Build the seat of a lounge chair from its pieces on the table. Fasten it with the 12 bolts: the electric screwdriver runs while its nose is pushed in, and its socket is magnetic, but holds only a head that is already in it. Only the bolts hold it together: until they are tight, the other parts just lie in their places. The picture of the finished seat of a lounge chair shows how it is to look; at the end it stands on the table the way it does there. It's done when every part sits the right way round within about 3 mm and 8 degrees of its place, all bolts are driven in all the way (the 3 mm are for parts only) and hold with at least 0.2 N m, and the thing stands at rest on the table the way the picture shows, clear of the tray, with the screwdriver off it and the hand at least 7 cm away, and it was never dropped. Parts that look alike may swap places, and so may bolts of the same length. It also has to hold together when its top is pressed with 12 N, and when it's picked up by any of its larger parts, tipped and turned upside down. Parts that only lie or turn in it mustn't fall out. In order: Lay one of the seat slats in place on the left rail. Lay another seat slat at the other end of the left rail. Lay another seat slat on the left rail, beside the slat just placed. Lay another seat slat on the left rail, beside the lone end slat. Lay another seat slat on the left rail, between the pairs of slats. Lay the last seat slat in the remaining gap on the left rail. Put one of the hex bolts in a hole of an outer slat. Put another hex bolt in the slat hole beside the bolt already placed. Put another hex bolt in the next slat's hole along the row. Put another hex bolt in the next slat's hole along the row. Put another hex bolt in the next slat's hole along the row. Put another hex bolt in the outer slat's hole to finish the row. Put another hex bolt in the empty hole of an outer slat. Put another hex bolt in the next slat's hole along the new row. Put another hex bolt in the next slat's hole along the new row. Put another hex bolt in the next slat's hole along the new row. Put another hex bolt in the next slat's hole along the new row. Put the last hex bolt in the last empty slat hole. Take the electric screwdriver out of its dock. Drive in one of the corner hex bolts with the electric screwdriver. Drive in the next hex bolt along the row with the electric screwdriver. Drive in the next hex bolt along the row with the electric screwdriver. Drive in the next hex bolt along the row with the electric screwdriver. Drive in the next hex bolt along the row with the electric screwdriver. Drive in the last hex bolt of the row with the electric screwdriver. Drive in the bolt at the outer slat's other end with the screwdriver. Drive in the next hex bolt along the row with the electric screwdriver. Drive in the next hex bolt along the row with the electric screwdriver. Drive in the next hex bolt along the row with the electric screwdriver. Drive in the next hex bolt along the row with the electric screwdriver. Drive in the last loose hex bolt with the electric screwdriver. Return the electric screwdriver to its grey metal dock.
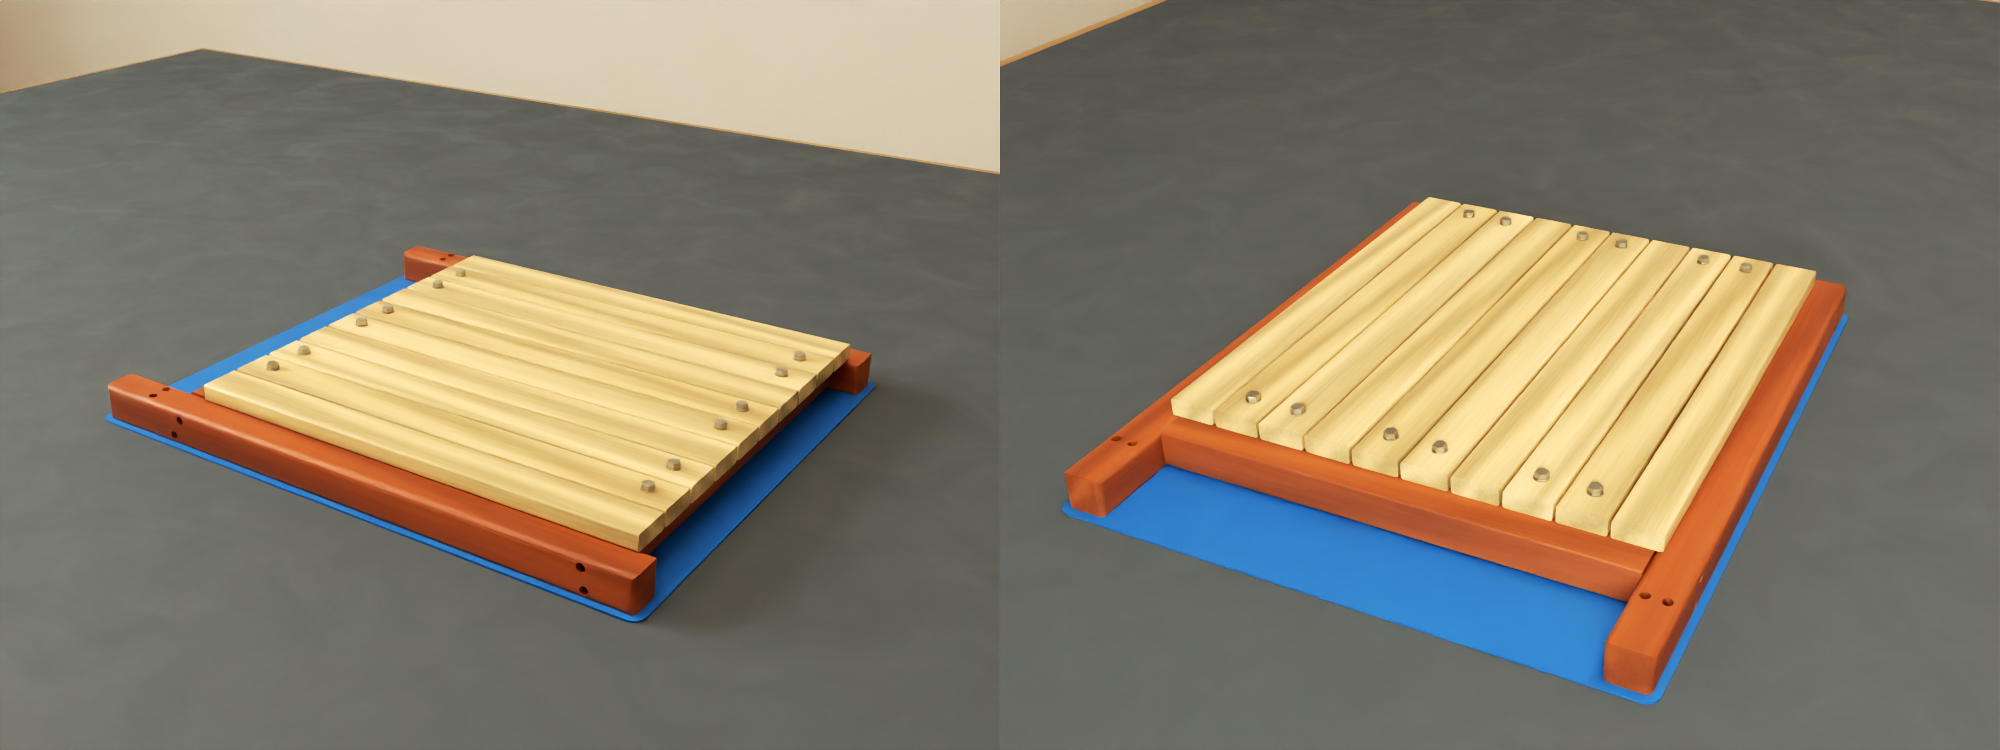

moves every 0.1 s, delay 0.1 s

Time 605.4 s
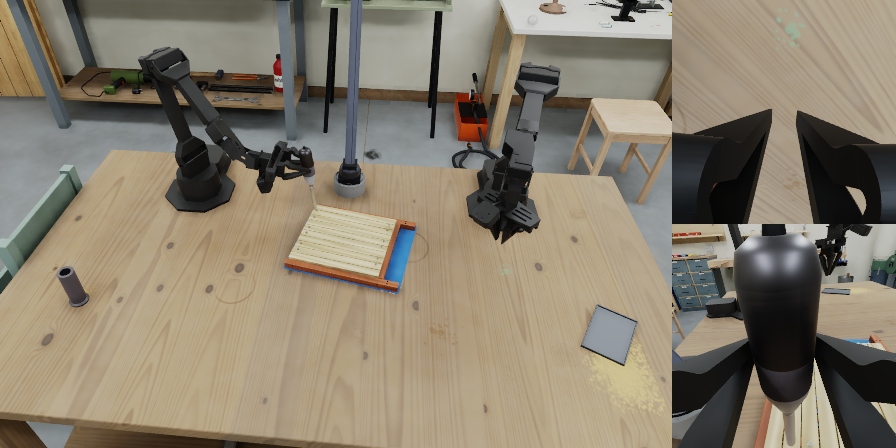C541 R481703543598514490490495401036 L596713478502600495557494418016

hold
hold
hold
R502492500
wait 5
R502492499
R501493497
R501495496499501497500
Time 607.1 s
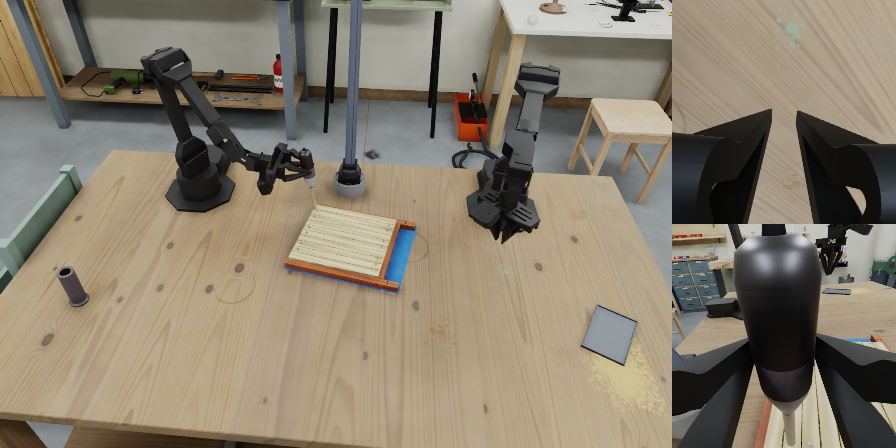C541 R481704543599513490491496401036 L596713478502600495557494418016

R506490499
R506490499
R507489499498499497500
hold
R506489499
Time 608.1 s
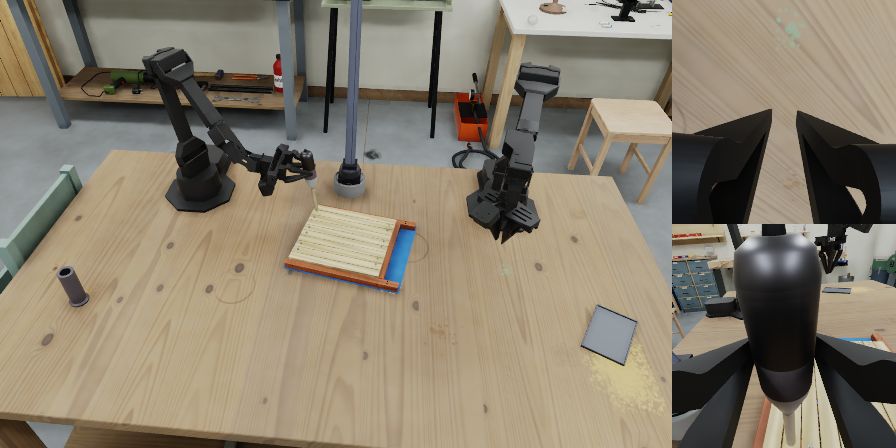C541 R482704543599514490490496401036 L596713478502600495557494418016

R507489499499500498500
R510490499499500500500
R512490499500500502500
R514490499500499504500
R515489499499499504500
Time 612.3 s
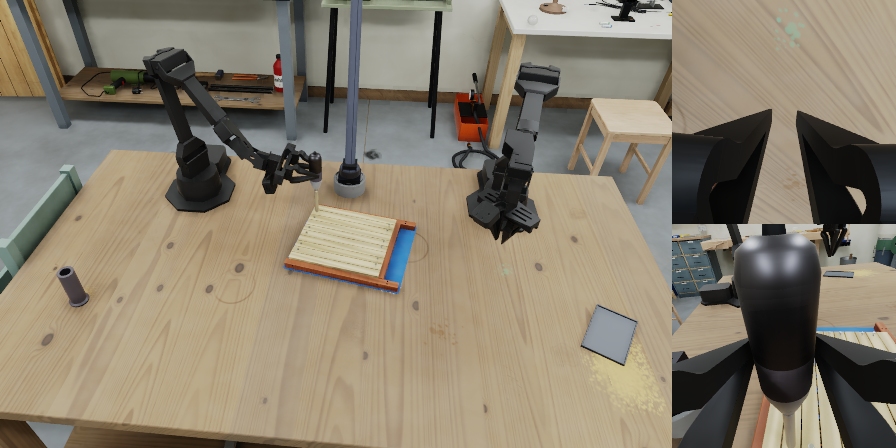C541 R486706542597524489490496401036 L596713478502600495557494418016

hold
R500504500
hold
R500504501
hold
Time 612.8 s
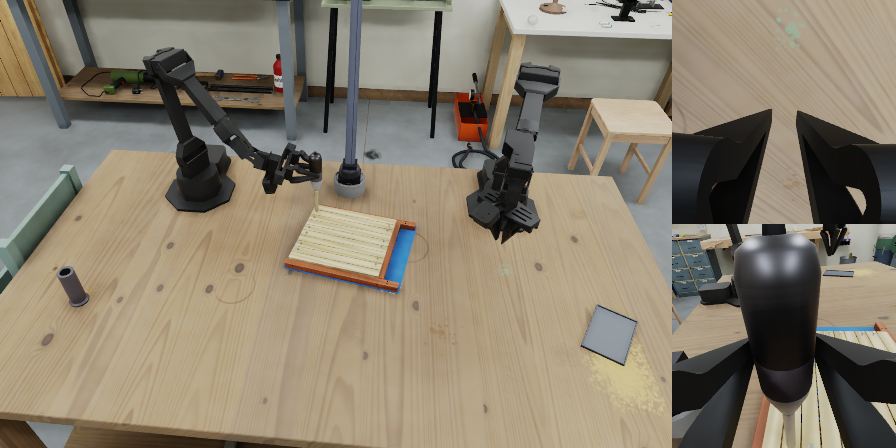C541 R486706542596524489490496401036 L596713478502600495557494418016

hold
R500504502500499502500
hold
hold
R500504501
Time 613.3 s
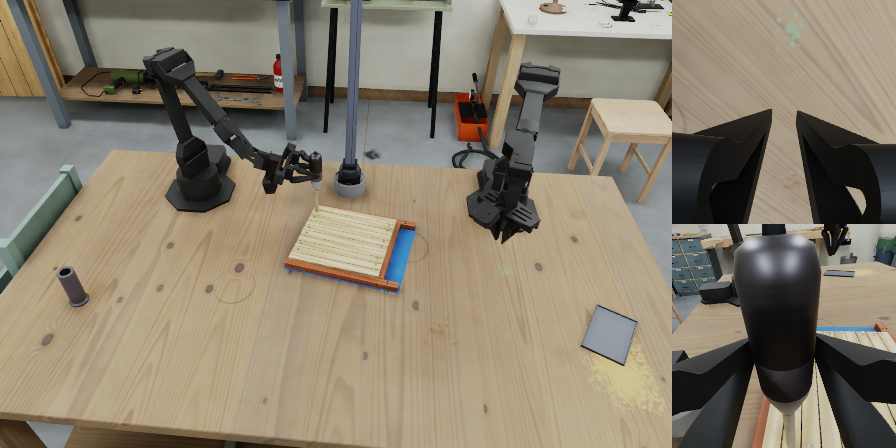C541 R487706542596524490491496401036 L596713478502600495557494418016

R500505501
R499505501
R498506502500500502500
R498508502501500503500
R497509503
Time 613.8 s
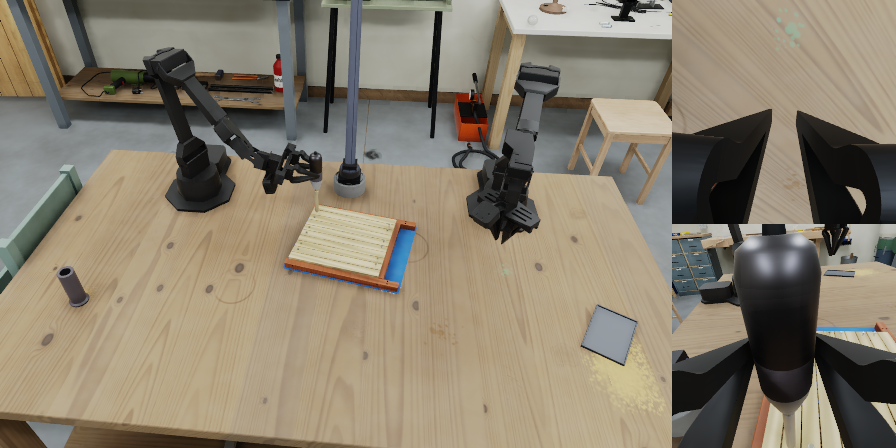C541 R487706542596524490490496401036 L596713478502600495557494418016

R497510503
hold
hold
hold
R497510503
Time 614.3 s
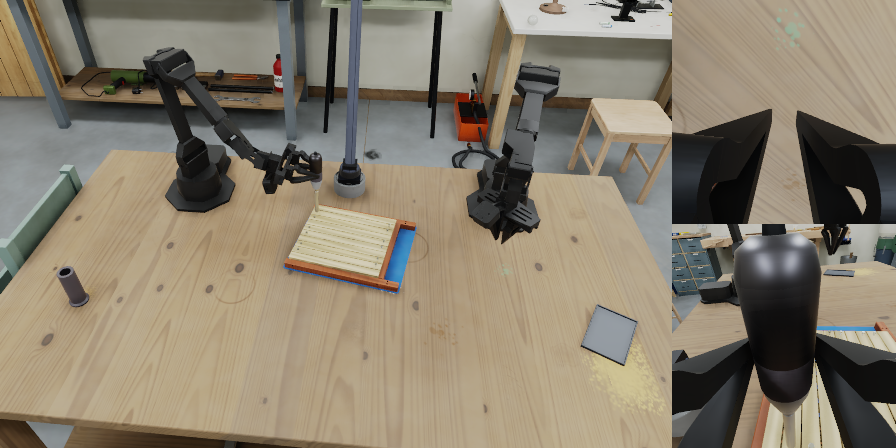C541 R487706542596524490490496401036 L596713478502600495557494418016

hold
R497510503
R497510503
hold
hold
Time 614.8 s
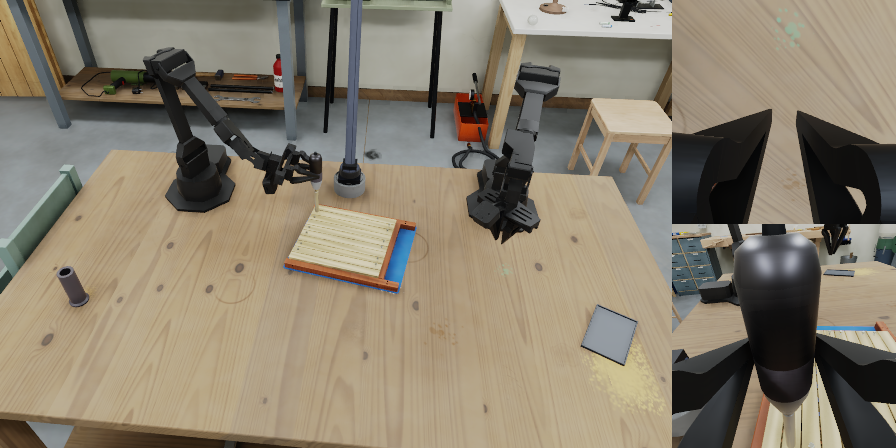C541 R487706542596524490490496401036 L596713478502600495557494418016

R497510503
hold
hold
R496510503
hold
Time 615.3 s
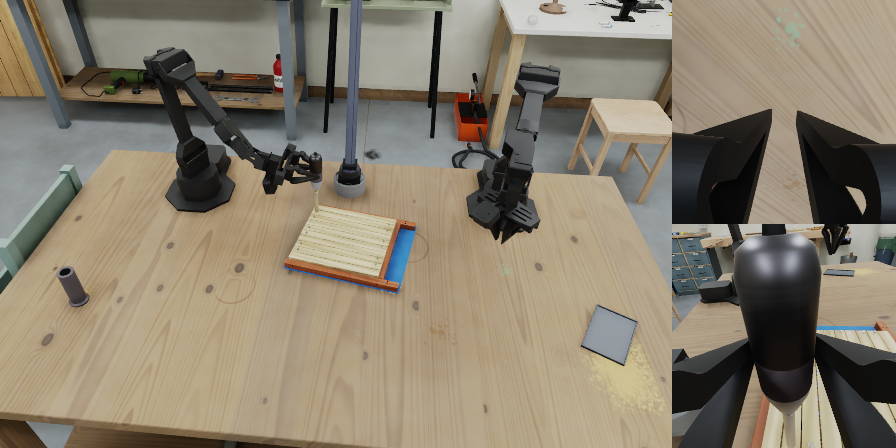C541 R487707542596524490490496401036 L596713478502600495557494418016

hold
hold
hold
hold
hold
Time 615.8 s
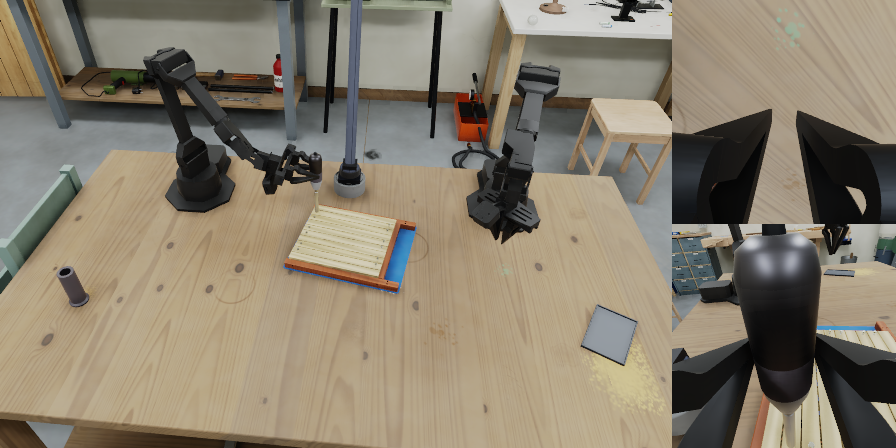C541 R486707542596524490491496401036 L596713478502600495557494418016

hold
hold
hold
hold
hold
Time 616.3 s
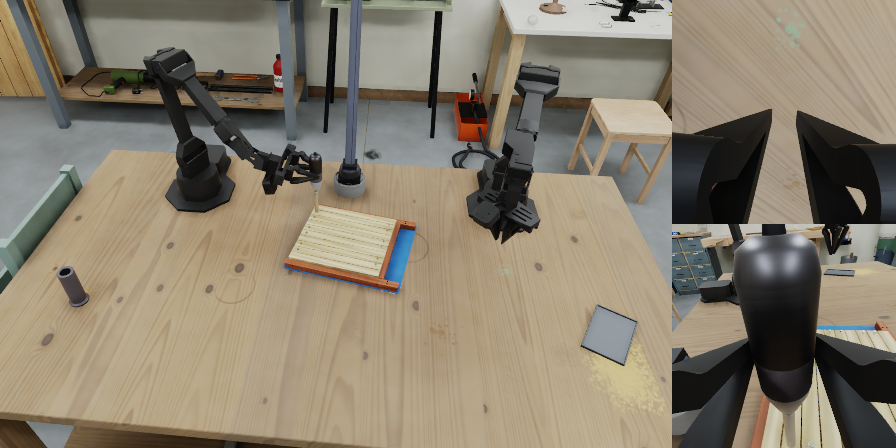C541 R486707542596525490491496401036 L596713478502600495557494418016

hold
hold
hold
R498506502501500502500
R500499502500499499500
R501495502500499497500
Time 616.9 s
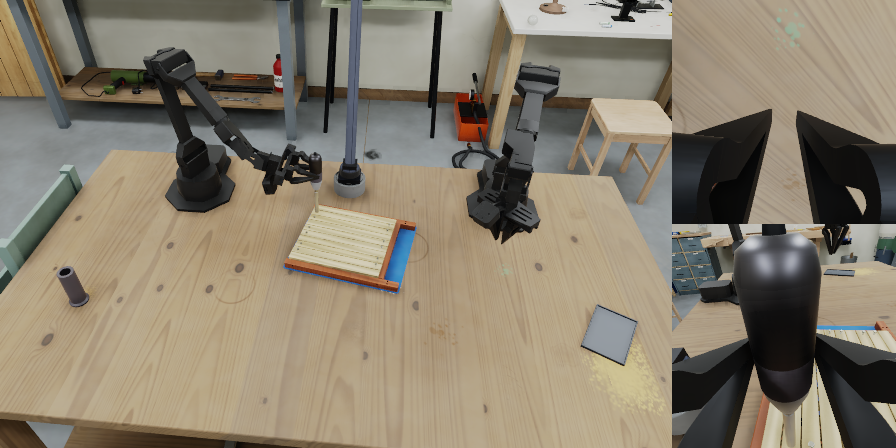C541 R486707542596525490491496401036 L596713478502600495557494418016

R501494502
R501497502500500498500
R500503502501500500500
R499507502501500502500
R499510503501499503500
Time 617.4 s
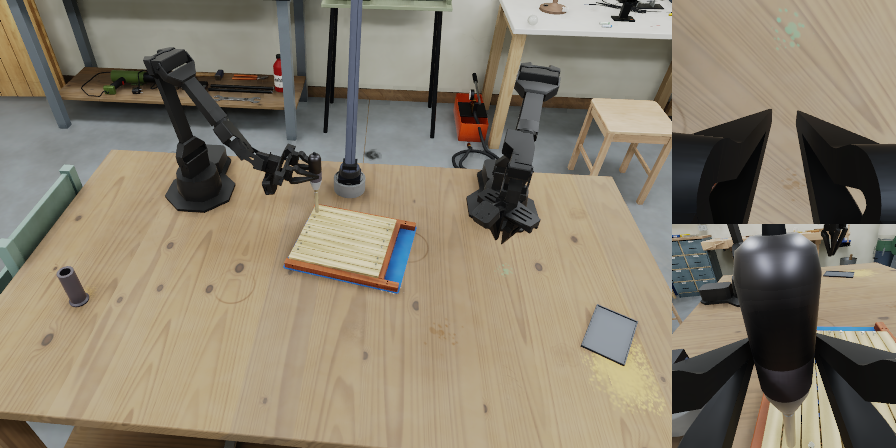C541 R486707542597524489490496401036 L596713478502600495557494418016

R498511503501499504500
hold
R498510503
hold
hold
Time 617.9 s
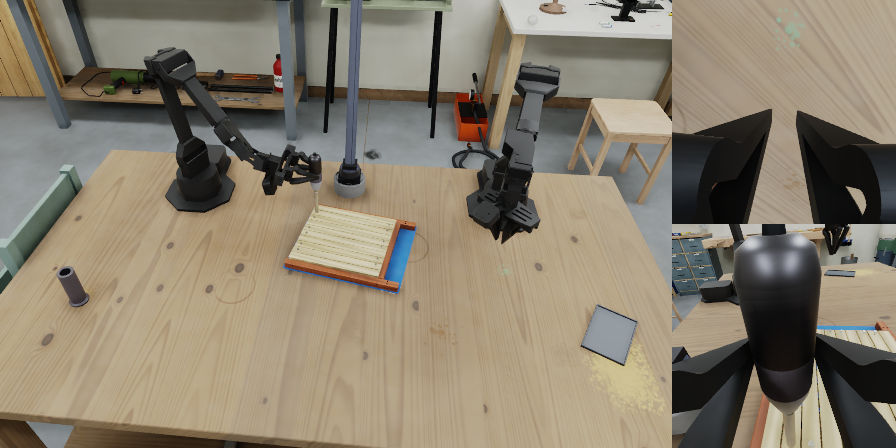C541 R486707542597524490491496401036 L596713478502600495557494418016

hold
R498509502
R499508502
R499507502
hold
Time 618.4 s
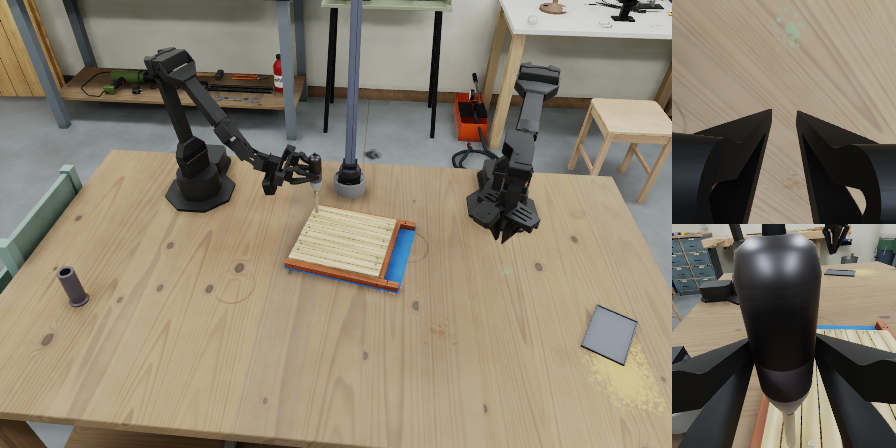C541 R486707542596524490491495401036 L596713478502600495557494418016

hold
R499507502501500502500
hold
hold
R499506503501500502500
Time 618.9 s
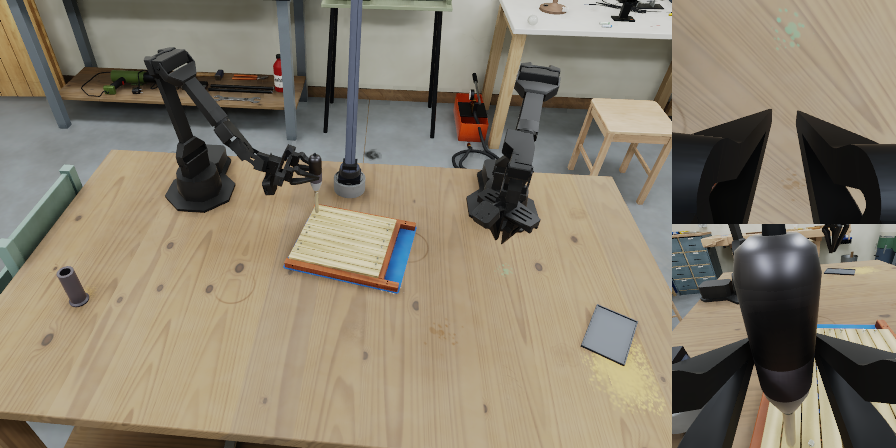C541 R486707542596525490490496401036 L596713478502600495557494418016

R499506503
hold
hold
hold
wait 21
R501497502500499499500
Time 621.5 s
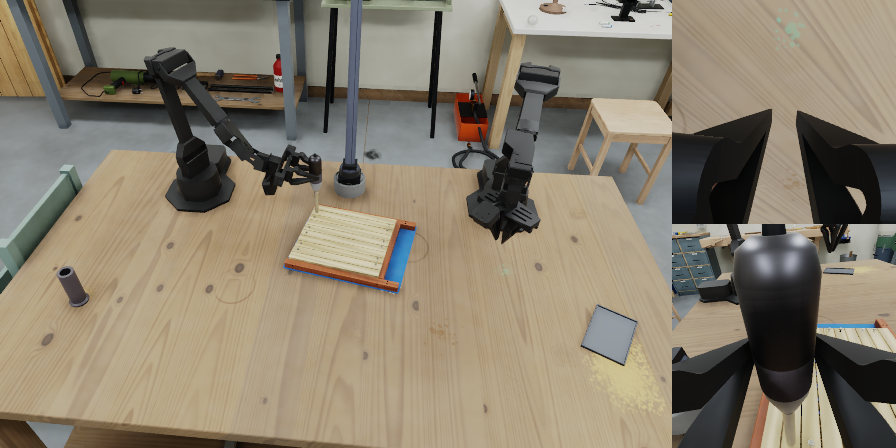C541 R486707542596525489490497401036 L596713478502600495557494418016

R504482501498499495500
R505472501498499493500
R506467500498499493500
R506463500498499494500
R505457500
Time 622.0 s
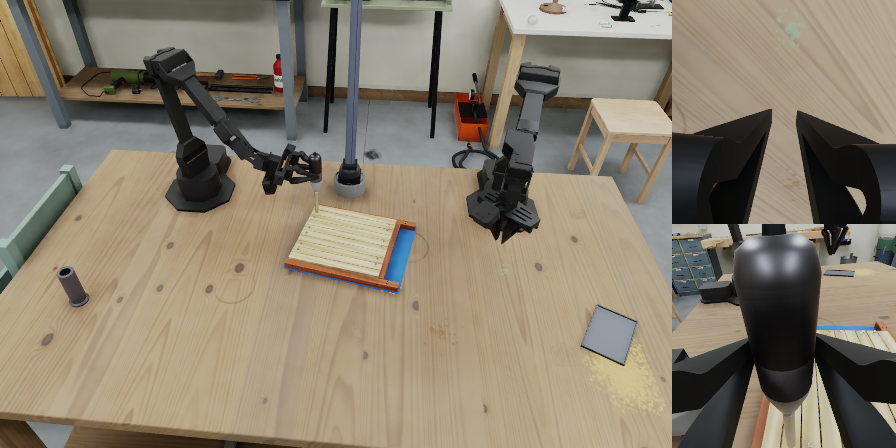C541 R486706542597524490490496401036 L596713478502600495557494418016

R503458500497500495500
R503459501497500496500
R506464500
R512471498498498497500
R522476495498497496500
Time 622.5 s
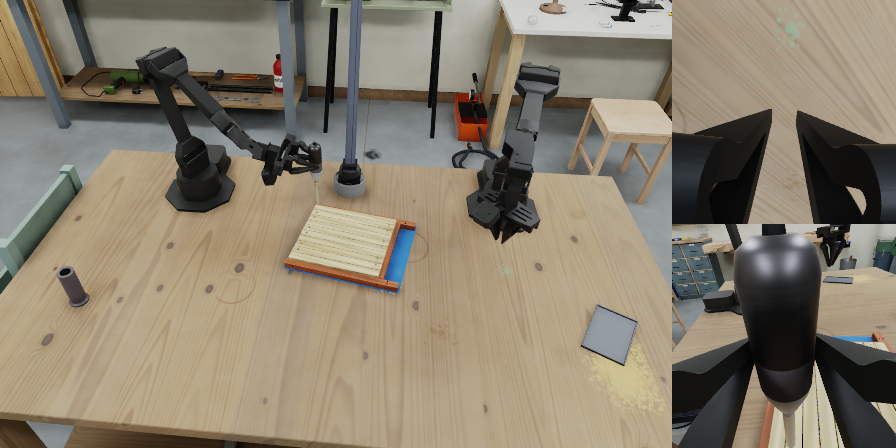C541 R487697542596524489490496401036 L596713478502600495557494418016

R535479491498495495500
R546483488498494494500
R554482487499493492500
R557482485500493491500
R558482484500493491500
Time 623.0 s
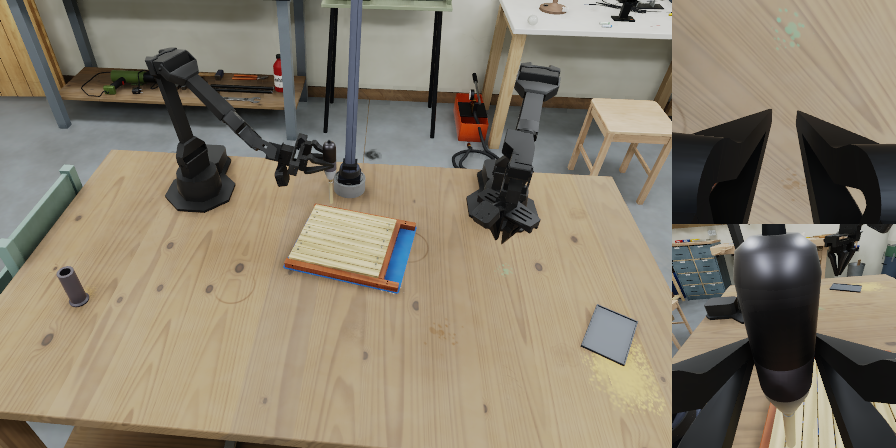C541 R500695538597522495496496400036 L596713478502600495557494418016

R559483484499492492500
R559483484499492492500
R558483485498493492500
R556482485498493492500
R549481487498494492500
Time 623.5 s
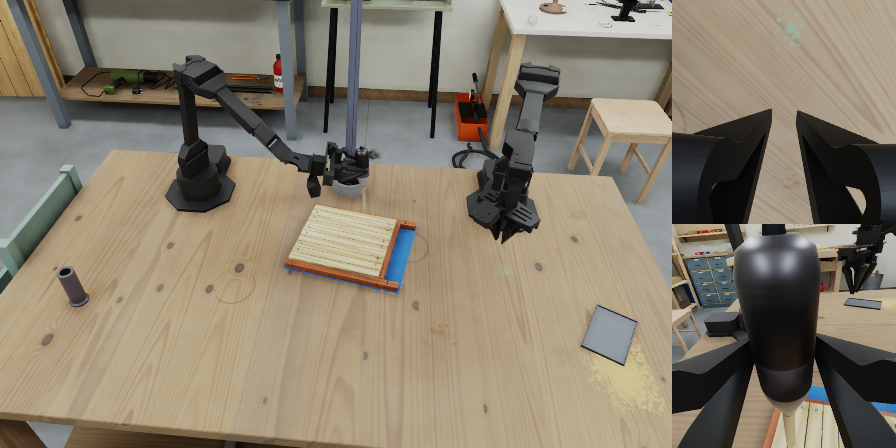C541 R522696531599517504504496400036 L596713478502600495557494418016

R539481492
R526480496499496494500
hold
R509479502
hold
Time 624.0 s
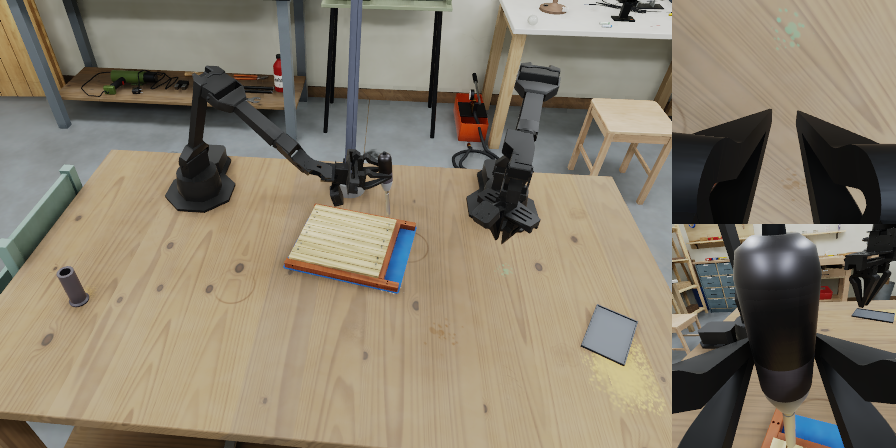C541 R534696528599514508509496400036 L596713478502600495557494418016

hold
hold
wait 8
R502484501
R499492499499500496500
R498499498
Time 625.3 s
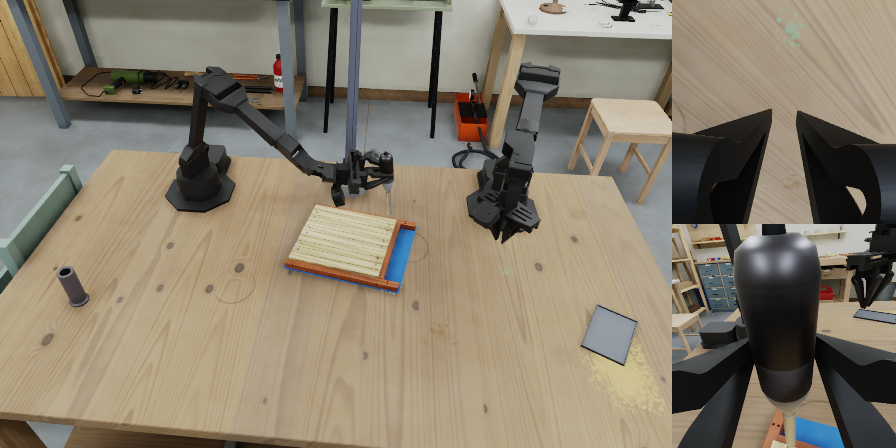C541 R534696528599514509509496401036 L596713478502600495557494418016

R496506497
R497508496
R498506496
R499501497
R501495500
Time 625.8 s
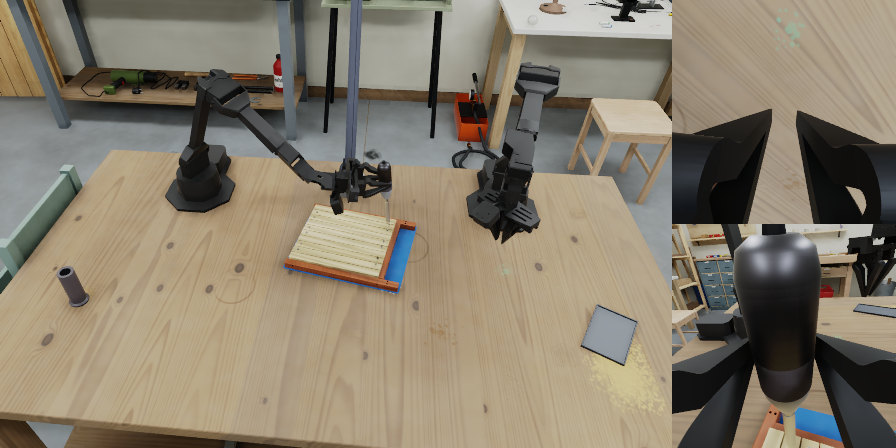C541 R533703527599514508509495401036 L596713478502600495557494418016

R502491502500500496500
R505489504499499496500
hold
R506487505
hold
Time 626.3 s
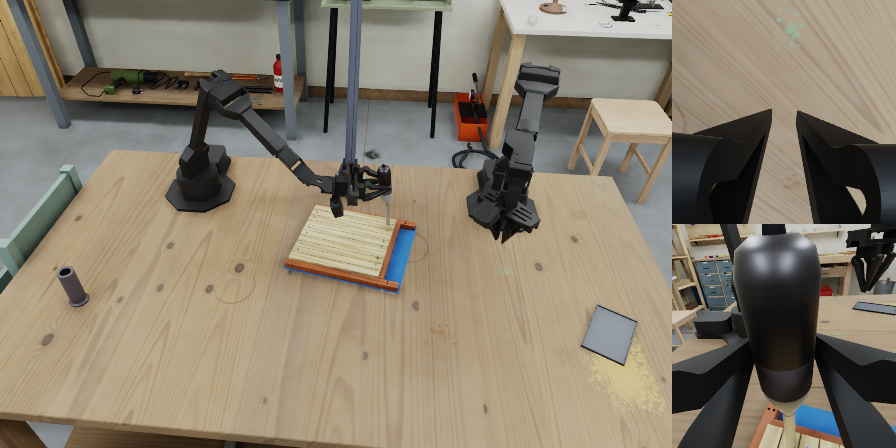C541 R533705527599514508509496400036 L596713478502600495557494418016

R506488504
R506488505499499497500
R506488505
R506488505
R507488504
hold
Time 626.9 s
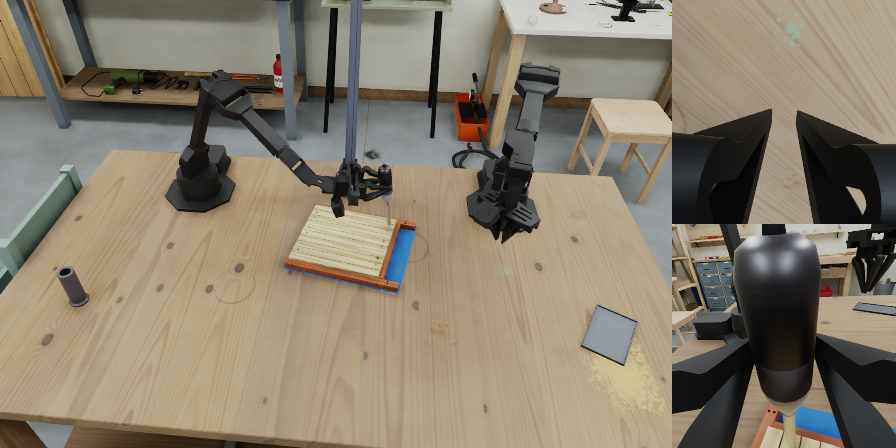C541 R534705527599513508509496400036 L596713478502600495557494418016

R506488504
R506488504
hold
R509488504499499499500
R511489504499499501500
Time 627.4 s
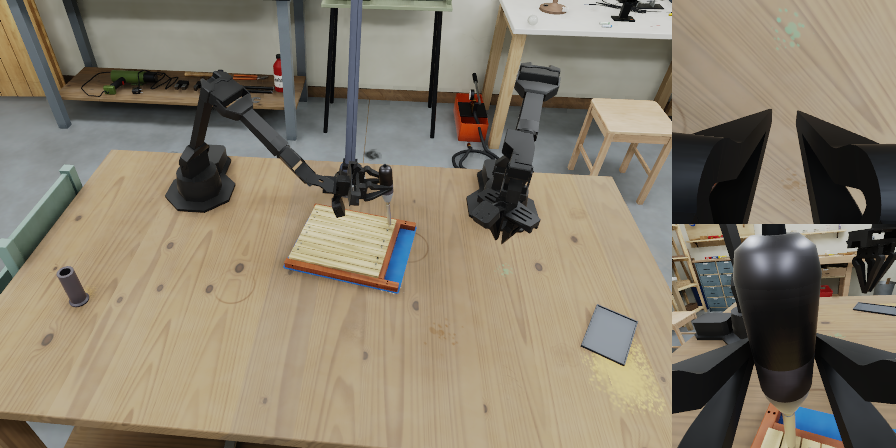C541 R534705527599513508509496400036 L596713478502600495557494418016

R514489505498499504500
R515489505498499505500
R515489505497499505500
R514489505497499505500
R512488504
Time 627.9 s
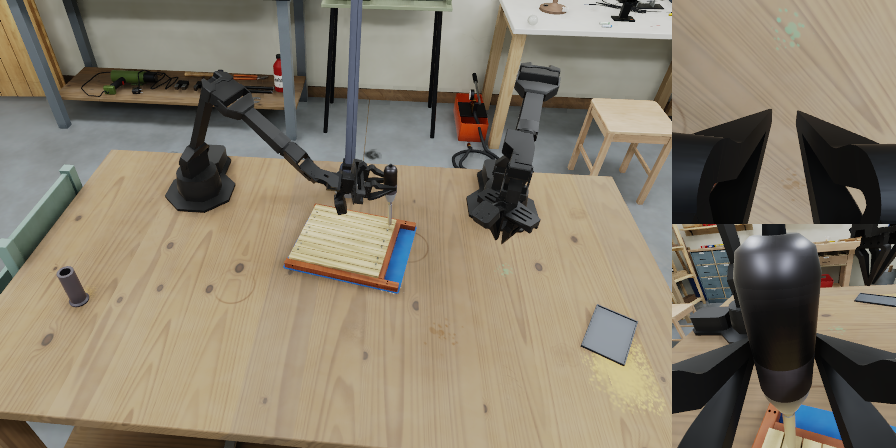C541 R537705527597521508508497400036 L596713478502600495557494418016

hold
hold
hold
hold
hold
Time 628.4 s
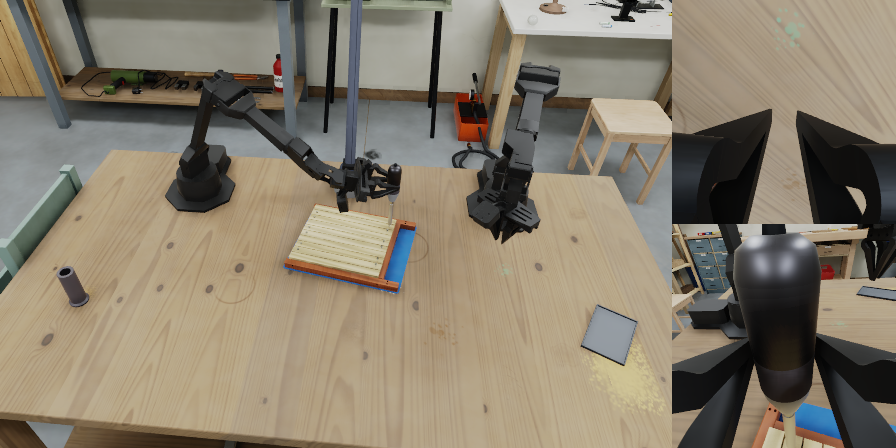C541 R539706527596526507509496400036 L596713478502600495557494418016

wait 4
R504492503499499498500
R501500504499499500500
R500506504499499501500
R499510504
R499509503500499501500
R499508501
R498507500
R498507498
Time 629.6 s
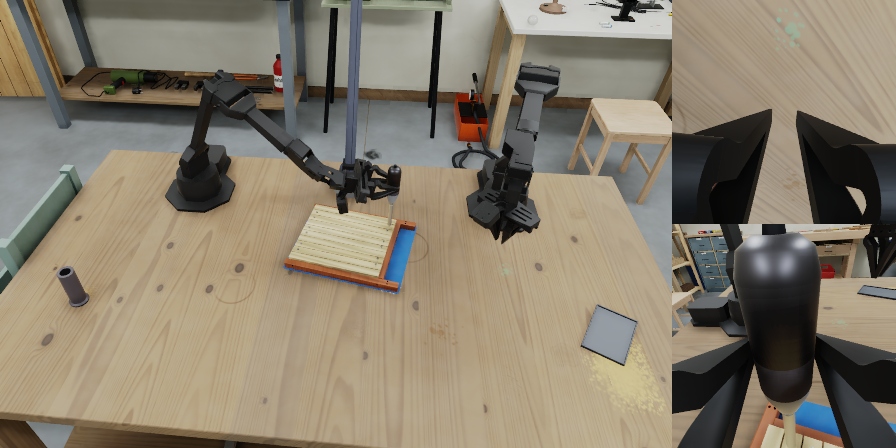C541 R538707528596526508509496401036 L596713478502600495557494418016

R497507498500501502500
R497508497
hold
R497508498500501502500
hold
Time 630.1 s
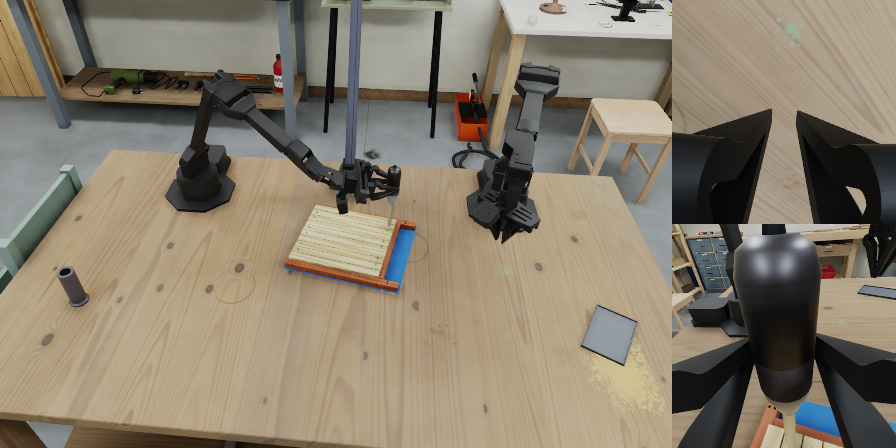C541 R538707527596526508509496400036 L596713478502600495557494418016

hold
hold
hold
hold
hold
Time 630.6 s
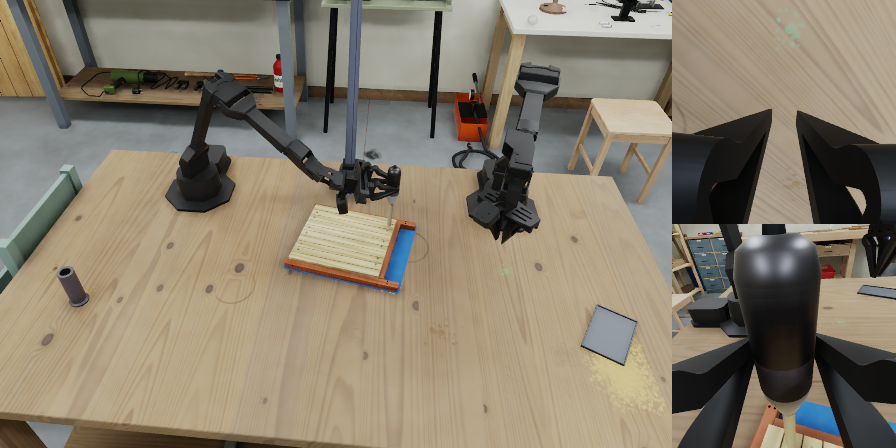C541 R538707527596525508509496400036 L596713478502600495557494418016

hold
hold
R498508498
hold
R499507497
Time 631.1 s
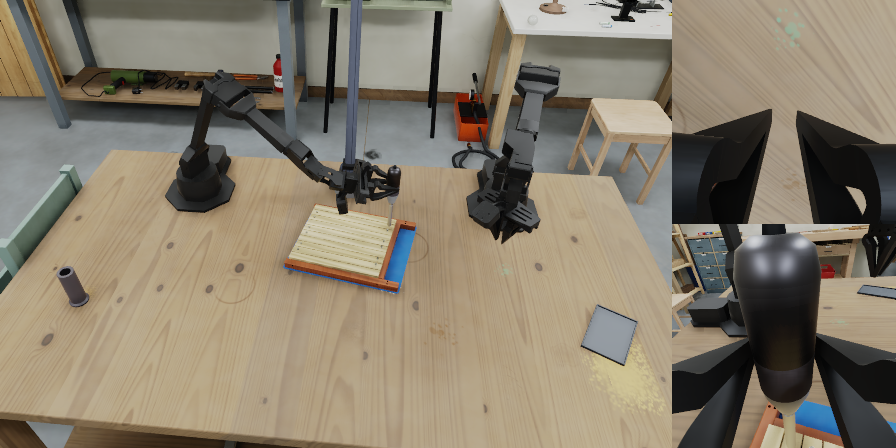C541 R538707527596525508509496400036 L596713478502600495557494418016

hold
R500506497
R500505497
R500504498
hold
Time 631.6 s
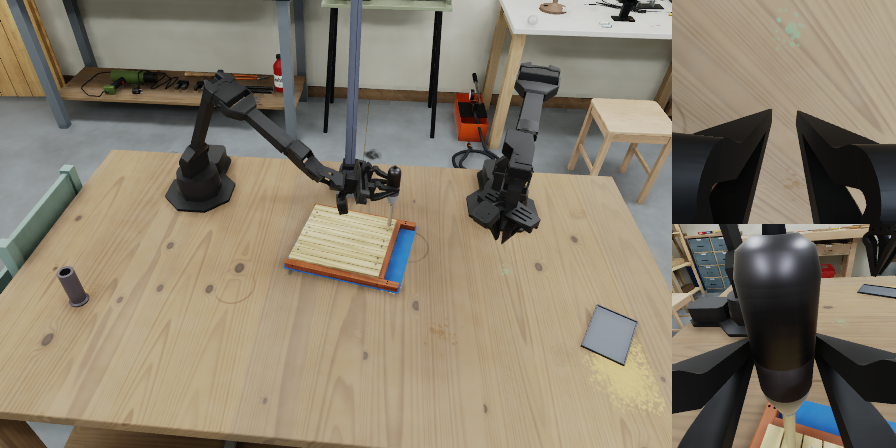C541 R539707527596526508509496400036 L596713478502600495557494418016

hold
hold
hold
R499503499
hold
